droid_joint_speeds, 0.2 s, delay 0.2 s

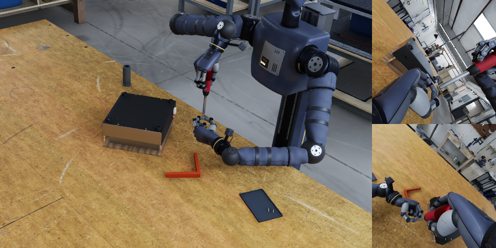R joints 96 17 -73 109 69 -101 77, 470 23 287, -8 -3 -100, 98 16 -8, 22, tips 15 30 123, 23 67 125, 6 67 125, -10 43 56, -22 42 51. L joints 28 31 -42 85 142 -56 -1, 467 19 137, -56 -81 17, -82 57 0, 0, tips 18 -40 107, 19 -51 108, 6 -45 63, -10 -43 56, -22 -42 51. Torso joints 621. Base. Camera 1475 1273 1152, -49 -67 -55, -83 56 6

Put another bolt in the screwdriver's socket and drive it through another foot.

[-0.06, 0.07, 0.00, 0.07, -0.02, 0.12, -0.19, 0.92, 0.000, 0.000, 0.000, 0.000, 0.000, 0.000, 0.000, 0.000, 0.000, 0.000, 0.000, 0.000, 0.000, 0.000, 0.000, 0.00, 0.00, 0.00, 0.00, 0.00, 0.00, 0.00, 1.00, 0.000, 0.000, 0.000, 0.000, 0.000, 0.000, 0.000, 0.000, 0.000, 0.000, 0.000, 0.000, 0.000, 0.000, 0.000, 0.000, 0.000, 0.000, 0.00]
